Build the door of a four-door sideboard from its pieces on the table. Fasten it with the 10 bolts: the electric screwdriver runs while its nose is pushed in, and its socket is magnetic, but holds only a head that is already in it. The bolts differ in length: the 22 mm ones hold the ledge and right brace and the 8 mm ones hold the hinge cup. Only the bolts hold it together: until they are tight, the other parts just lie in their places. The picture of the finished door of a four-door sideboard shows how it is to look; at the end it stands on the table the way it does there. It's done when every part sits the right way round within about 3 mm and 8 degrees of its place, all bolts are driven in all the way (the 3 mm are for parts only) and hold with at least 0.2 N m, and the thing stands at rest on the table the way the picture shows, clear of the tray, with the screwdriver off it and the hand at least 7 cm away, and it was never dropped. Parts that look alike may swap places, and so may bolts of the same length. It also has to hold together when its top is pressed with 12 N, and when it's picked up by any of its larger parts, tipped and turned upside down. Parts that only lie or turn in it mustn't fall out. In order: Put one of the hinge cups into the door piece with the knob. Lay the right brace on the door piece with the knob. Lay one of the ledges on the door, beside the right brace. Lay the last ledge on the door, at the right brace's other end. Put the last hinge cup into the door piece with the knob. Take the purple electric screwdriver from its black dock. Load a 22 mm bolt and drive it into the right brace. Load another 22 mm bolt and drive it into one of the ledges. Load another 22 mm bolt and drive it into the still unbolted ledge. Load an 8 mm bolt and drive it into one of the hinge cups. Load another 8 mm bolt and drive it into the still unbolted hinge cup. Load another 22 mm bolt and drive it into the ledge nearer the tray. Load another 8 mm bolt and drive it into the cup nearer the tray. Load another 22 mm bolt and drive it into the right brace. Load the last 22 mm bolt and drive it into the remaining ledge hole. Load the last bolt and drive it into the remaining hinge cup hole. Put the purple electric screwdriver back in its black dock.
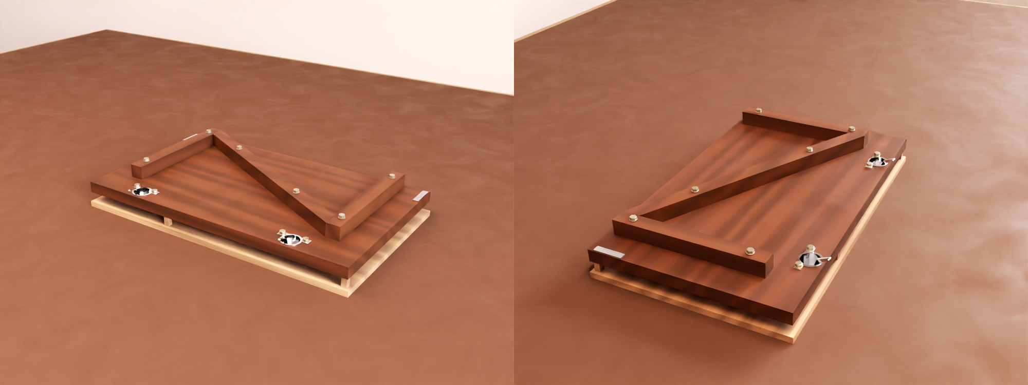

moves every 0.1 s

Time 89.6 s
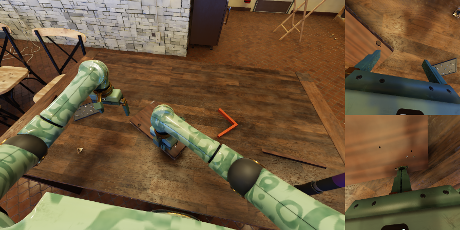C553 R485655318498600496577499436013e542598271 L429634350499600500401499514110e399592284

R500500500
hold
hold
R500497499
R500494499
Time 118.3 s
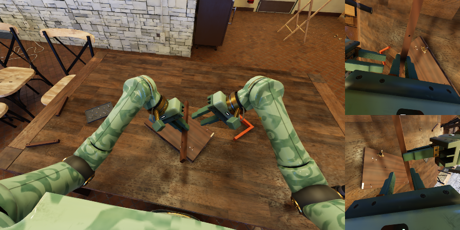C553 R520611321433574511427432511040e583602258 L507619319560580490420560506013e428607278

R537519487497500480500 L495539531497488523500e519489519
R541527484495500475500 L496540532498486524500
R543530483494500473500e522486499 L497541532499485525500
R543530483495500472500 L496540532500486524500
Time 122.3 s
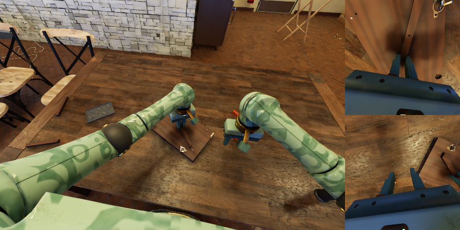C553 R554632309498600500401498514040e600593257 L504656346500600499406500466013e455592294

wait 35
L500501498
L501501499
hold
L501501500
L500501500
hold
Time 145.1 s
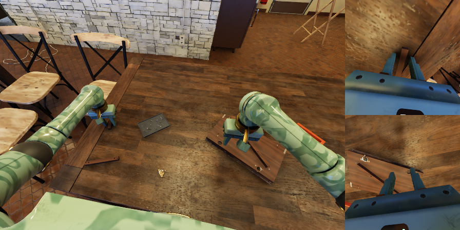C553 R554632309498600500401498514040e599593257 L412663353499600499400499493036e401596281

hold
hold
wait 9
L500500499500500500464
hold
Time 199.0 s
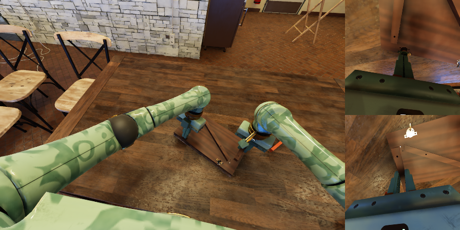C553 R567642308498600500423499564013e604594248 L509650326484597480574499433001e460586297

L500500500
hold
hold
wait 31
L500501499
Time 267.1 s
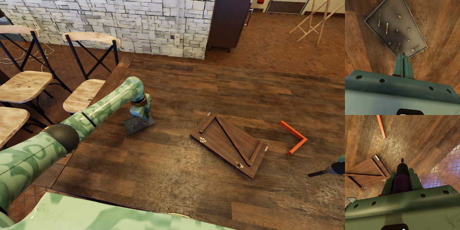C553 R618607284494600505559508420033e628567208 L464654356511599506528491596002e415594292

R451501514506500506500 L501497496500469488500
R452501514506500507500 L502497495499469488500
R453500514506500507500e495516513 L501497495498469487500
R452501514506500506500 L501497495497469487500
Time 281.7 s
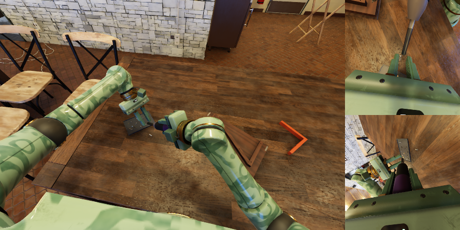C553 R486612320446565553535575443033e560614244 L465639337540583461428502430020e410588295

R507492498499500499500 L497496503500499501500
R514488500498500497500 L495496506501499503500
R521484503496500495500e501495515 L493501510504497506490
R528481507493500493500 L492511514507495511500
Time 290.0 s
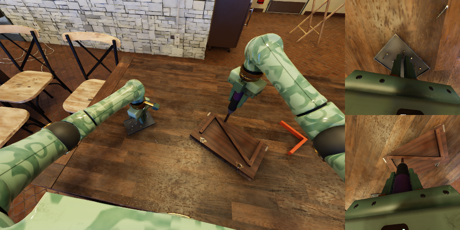C553 R557610346500600500559500420033e587575281 L455659354500600499450499413009e417592294

R500502499
hold
hold
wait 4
R500500499
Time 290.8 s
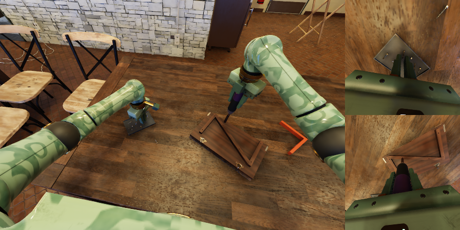C553 R557611346500600500559500420033e587576281 L455659354500600499450499413009e417592294

R499503499
R499503499
hold
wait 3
R500499500
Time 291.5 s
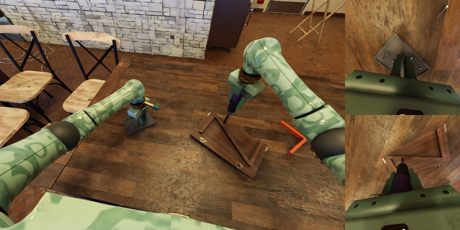C553 R557613346500600500559500420033e587577280 L455659354500600499450499413009e417592294

R500500500
R500502499
R500503499
R500503499
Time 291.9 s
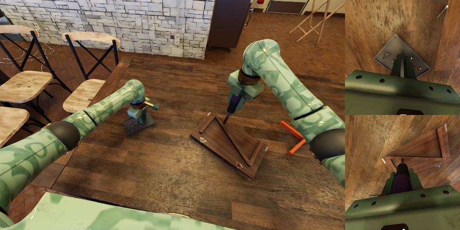C553 R557614346500600500559500420033e587578280 L455659354500600499450499413009e417592294

R500503499
R500503499
R499502499
R499501499
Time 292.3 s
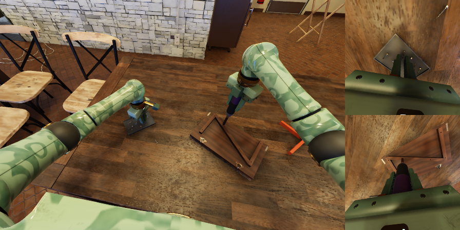C553 R557616346500600500559500420033e586579280 L455659354500600499450499413009e417592294

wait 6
R500499499
hold
hold
R500499500
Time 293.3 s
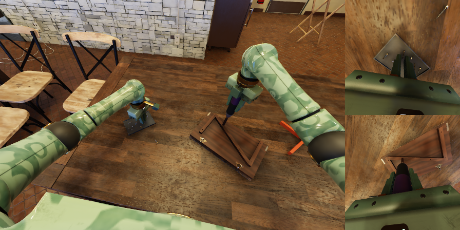C553 R557616346500600500559500420033e586579279 L455659354500600499450499413009e417592294

hold
hold
hold
hold
hold
hold
R500499499
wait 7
R499499499
hold
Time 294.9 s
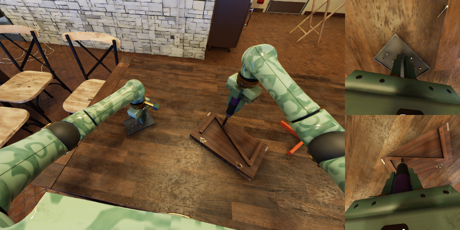C553 R557617346500600500559500420033e586579279 L455659354500600499450499413009e417592294

R500500500
R500499500
hold
hold
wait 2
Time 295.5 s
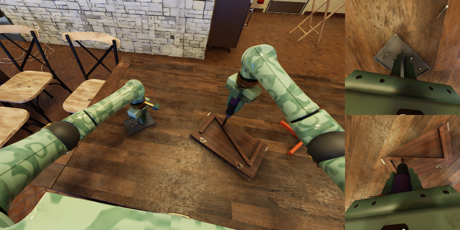C553 R557617346500600500559500420033e586579279 L455659354500600499450499413009e417592294

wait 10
R500497500
R500495500
R500493499
R500492499
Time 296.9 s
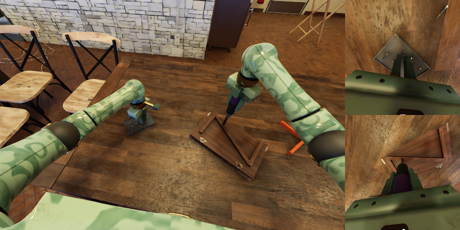C553 R557616346500600500559500420033e586578280 L455659354500600499450499413009e417592294

R500492500
R500492500
R500492499
R499491499
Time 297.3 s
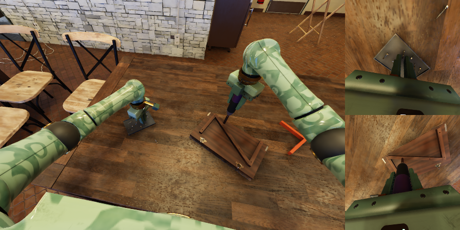C553 R557613346500600500559500420033e587577280 L455659354500600499450499413009e417592294

R499491499
R499492499
R499493500499500500500
R498493500
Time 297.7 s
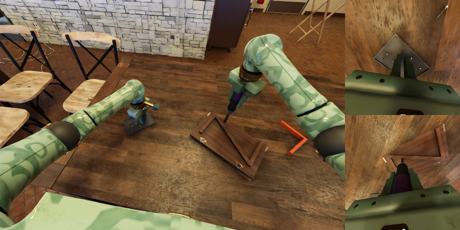C553 R557610346500600499559499420033e587575281 L455659354500600499450499413009e417592294

hold
hold
hold
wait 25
R500497500 L500497499
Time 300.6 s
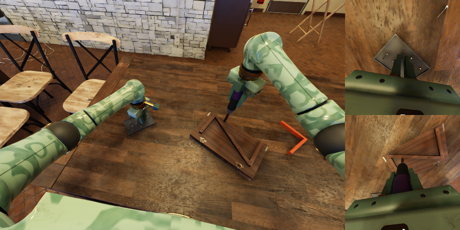C553 R557609346500600499559499420033e587574282 L455659354500600499450499413009e417592294

R500495500 L500494499
R499492499 L503488498500502500500
R500490499 L507483496500504500527
R500491500 L516481493500508500500
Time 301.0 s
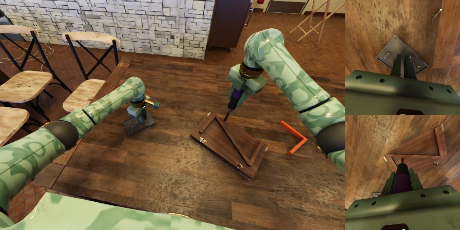C553 R556607346500600499559499420033e588572282 L457654353500600499447499415015e416591295

R500493500 L526481490500514500500
R500495499 L534482487500519500500
L538484484500521500500
L541484483500522500500
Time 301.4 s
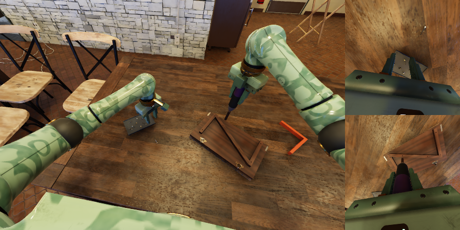C553 R556606346500600499559499420033e588571283 L470647348500600499427500431036e421590296

R500498500 L542483483500523500500
L540484483499522500500
L537486484499520500500
L528489488500515500500
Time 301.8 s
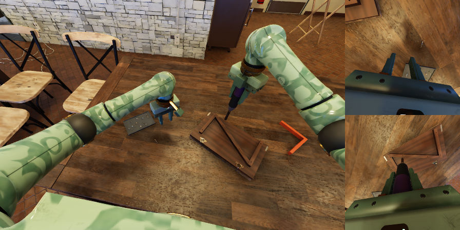C553 R556605346500600499559499420033e588571283 L487640342499600499409499458036e430589299

L518492492500510500500
L509496495500506500500
hold
hold
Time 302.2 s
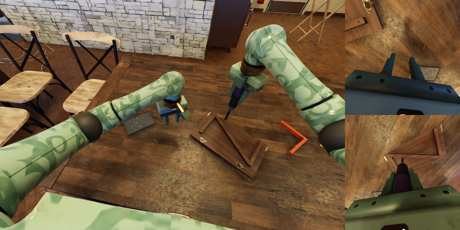C553 R557605346500600499559499420033e588571283 L493638340499600499405499468036e434588300

L500499500
hold
B500498500
B500492500
B500483500
B500474500
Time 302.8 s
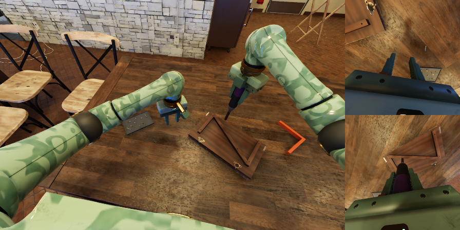C553 R557605346501600499559499420033e589571283 L493638340500600499405499468036e435588300

B500466499
B499458499
B499452500
B499447500
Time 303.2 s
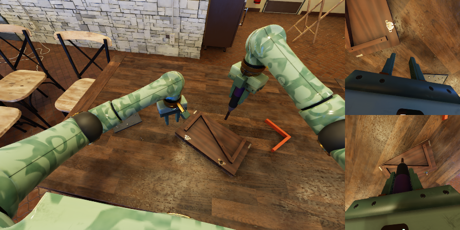C553 R557605346500600499559499420033e588571283 L493638340499600499405499468036e434588300

B500444499
B500443499
B499443499
B499445499
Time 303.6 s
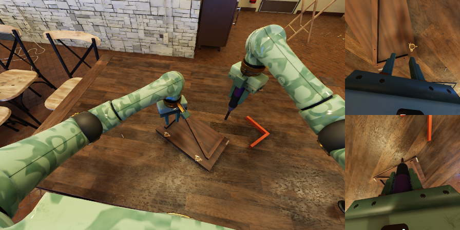C553 R556606346500600499559499420033e588571282 L493638340499600499405499468036e434588300

B500449500
B500455500
R498498500500500499500 B499461499
B499469499
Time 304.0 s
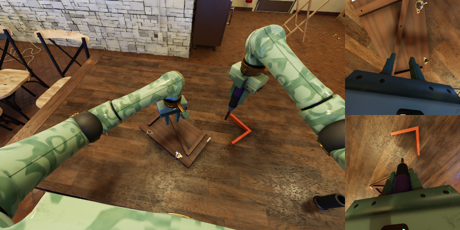C553 R556606346500600499559499420033e588571282 L493638340499600499405499468036e433588300

B500478500
B500488500
hold
hold
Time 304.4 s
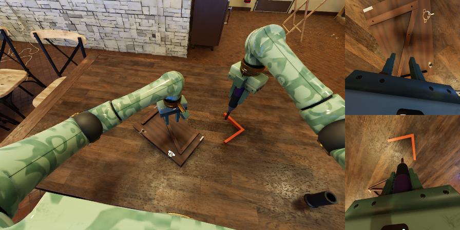C553 R556605346501600499559499420033e588571283 L493638340499600499405499468036e433588300

R499498499
hold
hold
hold
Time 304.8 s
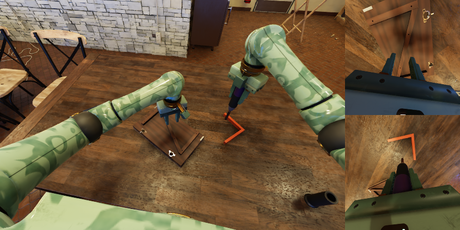C553 R556605346501600499559499420033e588571283 L493638340499600499405499468036e434588300

hold
hold
hold
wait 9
L500500499
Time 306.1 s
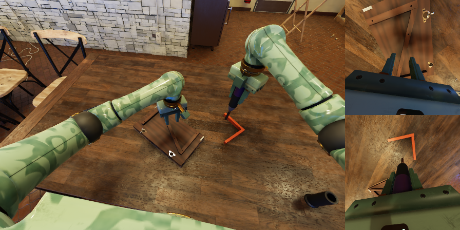C553 R556605346501600499559498420033e588571283 L493638340499600499405499468036e434588300

L499504500
L499511501
L497519500500499500500
L496525499
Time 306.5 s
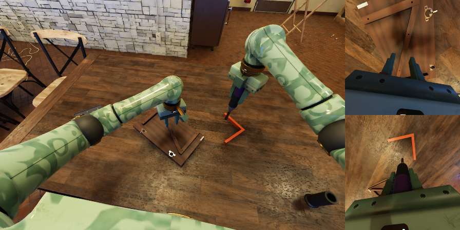C553 R556605346501600499559498420033e588571283 L492645340499600499406499467036e434590299

L496525500500499500500
L497523500
L498518500
L499513499
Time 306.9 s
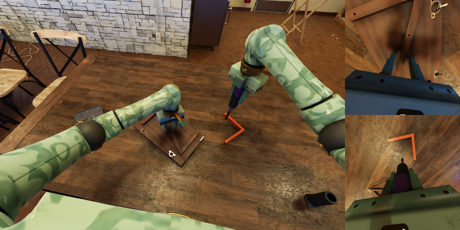C553 R556605346501600499559498420033e588571283 L491654341499600499406498466036e435593296

L499508499
L500505499
hold
hold
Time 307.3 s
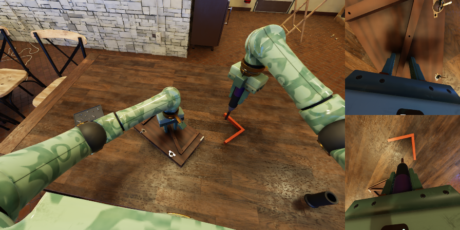C553 R557605346501600499559498420033e588571283 L491656341499600499406499466036e435594295

hold
L499499500
hold
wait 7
L500499499501500500464
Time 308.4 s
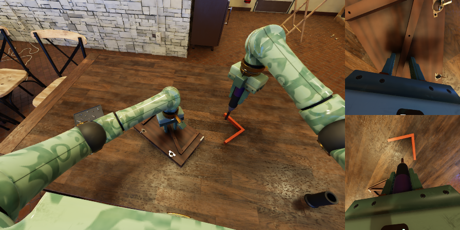C553 R556605346501600499559498420033e588571283 L491656341499600499406499466036e435593296

hold
hold
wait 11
L500498500
L500495500
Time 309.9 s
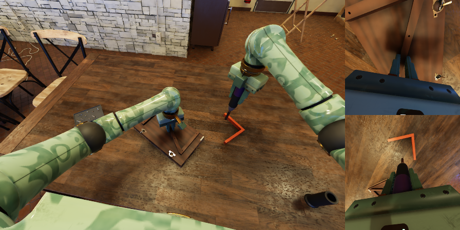C553 R556605346501600499559498420033e588571283 L491656341499600499406499466013e435594295

L500490499
L499486499
L497487499500501500500
L495491498500502500500
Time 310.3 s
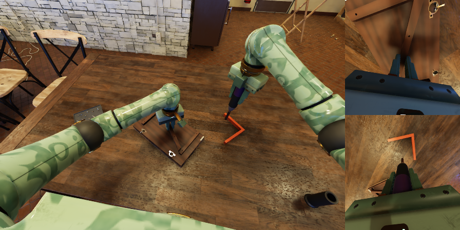C553 R556605346501600499559498420033e588571283 L490651341499600500406499467013e433593296

L495496498500502500500
L496500498500502500500
L498501498
hold
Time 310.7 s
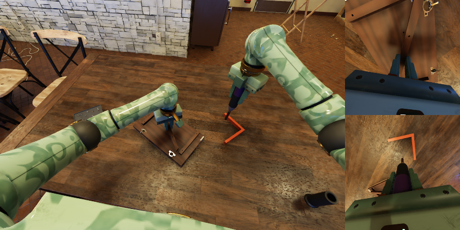C553 R556605346501600499559498420033e588571283 L489651340499600500405499469013e432593296

hold
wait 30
L501500500
L502500500499500500500
L503500500499499500500
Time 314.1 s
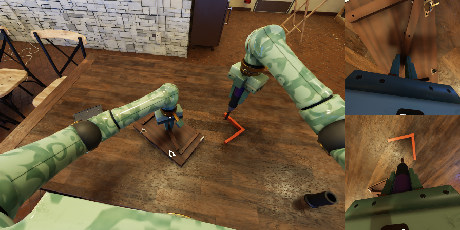C553 R557605346501600499559498420033e588571283 L489651340499600499405499469013e432593296

L504501501
L503502501499500499500
L502503500
L501503500
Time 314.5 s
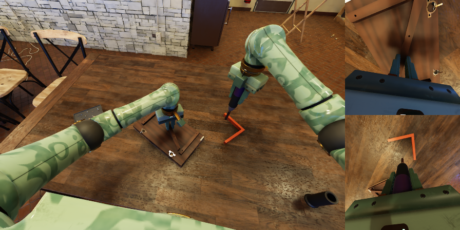C553 R556605346501600499559498420033e588571283 L491652341500600498405499469013e434593296

L501504499
L500505499
L500505499501499500500
L500504500501498500500
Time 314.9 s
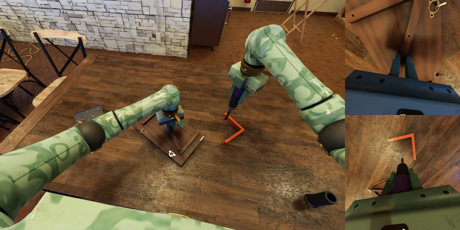C553 R556605346501600499559498420033e588571283 L491654340500600498405499468013e435593296

L500503500500497500500
L500503500
L500503500
L500503500
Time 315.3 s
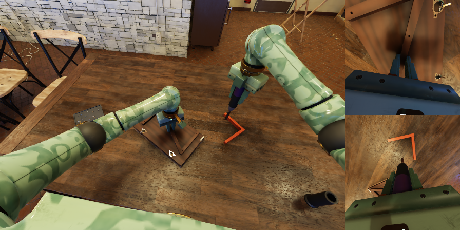C553 R556605346501600499559499420033e588571283 L491656341500600499406499466013e435594296

L499503500
hold
L500500500500500500500
hold
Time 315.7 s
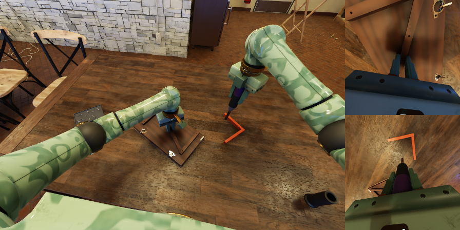C553 R556605346501600499559499420033e588571283 L491656341500600499406499466013e435594296

hold
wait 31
L500500500499500500500
hold
L500501499499500499500
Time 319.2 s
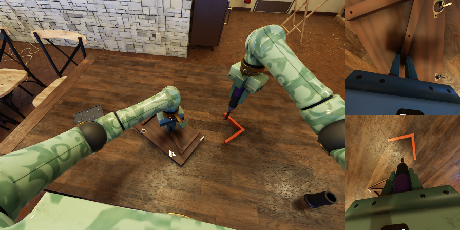C553 R556605346501600499559499420033e588571283 L491656341499600498406499465013e436593296

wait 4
L500501500
hold
hold
L499501500
hold
hold
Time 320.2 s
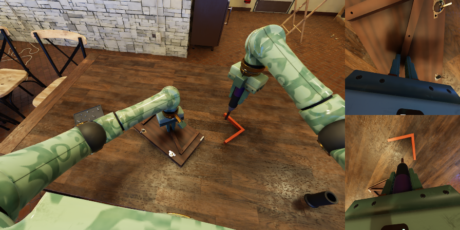C553 R556605346501600499559499420033e588571283 L491656341500600498406500465013e435594296

L499501499
L499501499499501500500
L500501499
L500501499499500500500
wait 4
Le504505495
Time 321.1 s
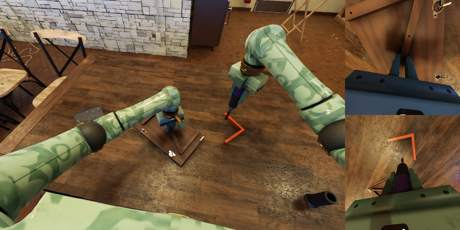C553 R557605346501600499559499420033e588571283 L491656341500600498406499466013e436594296

hold
hold
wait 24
L500501500499500500521
hold
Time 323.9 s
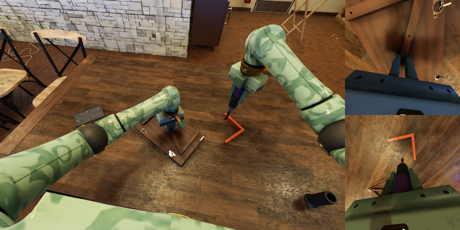C553 R557605346501600499559499420033e588571283 L491656341500600498406499466019e437595295

hold
L500499499
L500498499
L500496499
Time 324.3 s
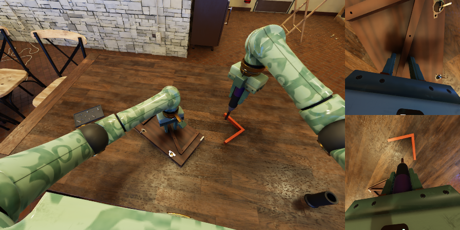C553 R556605346501600499559498420033e588571283 L491656341500600497406499466034e437595295

L500492499
L500486499
L500482499
L500479499
